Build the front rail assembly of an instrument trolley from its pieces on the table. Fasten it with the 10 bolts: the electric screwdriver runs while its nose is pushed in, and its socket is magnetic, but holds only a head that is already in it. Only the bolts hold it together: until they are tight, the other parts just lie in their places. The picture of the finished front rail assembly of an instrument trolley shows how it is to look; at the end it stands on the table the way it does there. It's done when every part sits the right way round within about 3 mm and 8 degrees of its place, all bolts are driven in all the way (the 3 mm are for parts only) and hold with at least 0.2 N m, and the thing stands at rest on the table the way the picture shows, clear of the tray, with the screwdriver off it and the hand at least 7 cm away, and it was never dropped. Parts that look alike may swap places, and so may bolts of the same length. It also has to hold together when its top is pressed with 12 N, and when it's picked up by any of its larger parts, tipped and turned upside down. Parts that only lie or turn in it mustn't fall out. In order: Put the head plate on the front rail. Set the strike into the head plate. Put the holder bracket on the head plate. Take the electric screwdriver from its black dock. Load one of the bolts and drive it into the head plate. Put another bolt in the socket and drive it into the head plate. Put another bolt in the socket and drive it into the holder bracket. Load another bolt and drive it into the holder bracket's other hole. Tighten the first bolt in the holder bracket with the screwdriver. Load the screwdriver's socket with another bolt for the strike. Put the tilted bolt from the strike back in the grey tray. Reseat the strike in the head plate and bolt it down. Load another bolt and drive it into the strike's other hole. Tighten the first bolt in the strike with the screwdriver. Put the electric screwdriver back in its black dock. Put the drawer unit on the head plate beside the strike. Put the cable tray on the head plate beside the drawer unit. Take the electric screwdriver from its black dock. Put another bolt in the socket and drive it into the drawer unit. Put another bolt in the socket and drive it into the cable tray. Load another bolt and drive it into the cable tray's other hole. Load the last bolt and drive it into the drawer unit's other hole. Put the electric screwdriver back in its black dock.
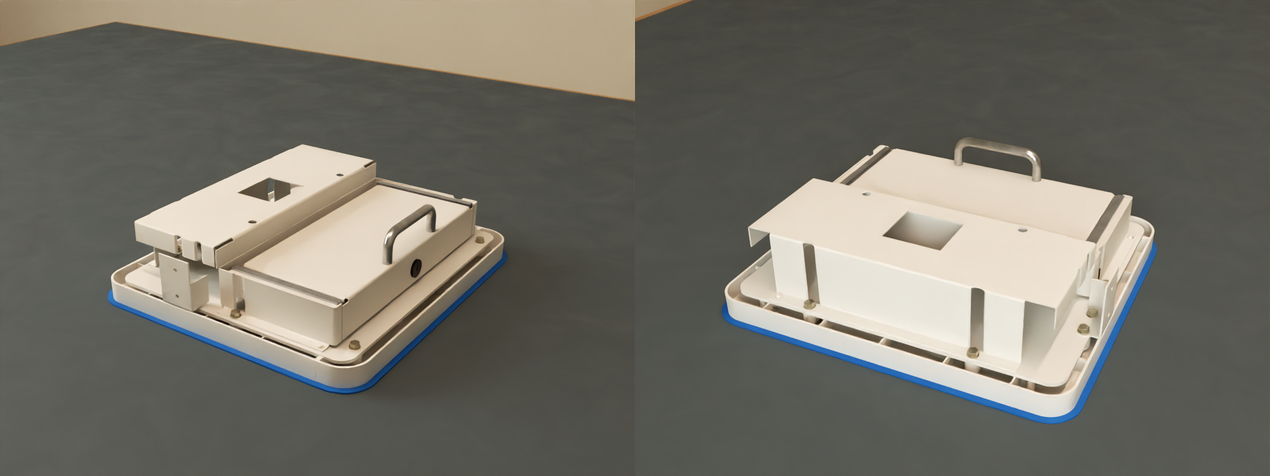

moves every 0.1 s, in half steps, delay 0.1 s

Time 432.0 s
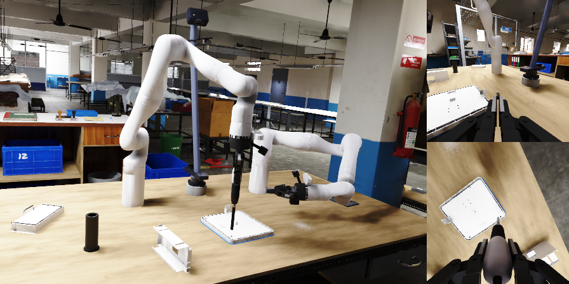C511 R527591534500600499497499400034e461482567 L568619601400506502502501600003e674573660

R500510487
R502506492
R500504496
hold
hold
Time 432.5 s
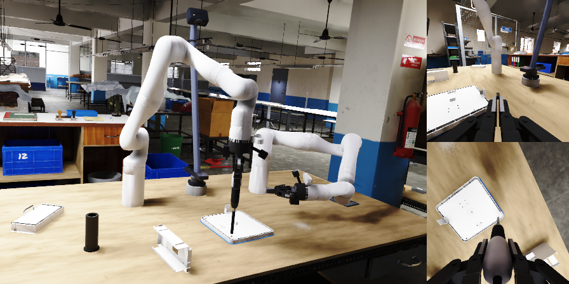C511 R527593531500600500497500400034e461483565 L568619601400506502502501600003e674573660

hold
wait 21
R498502499
R497508496501500498500
R497512496
R498512499
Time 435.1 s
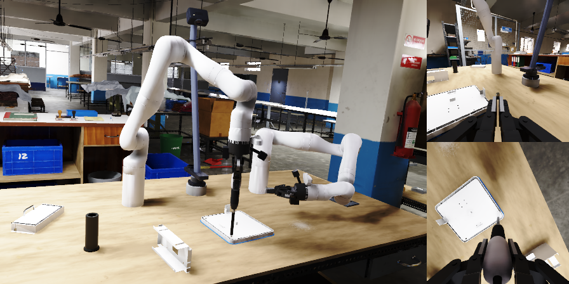C511 R526595531501600500497500400034e461483564 L568619601400506502502501600003e674573660

R501512503
R502514501
R500514500
hold
R499512502
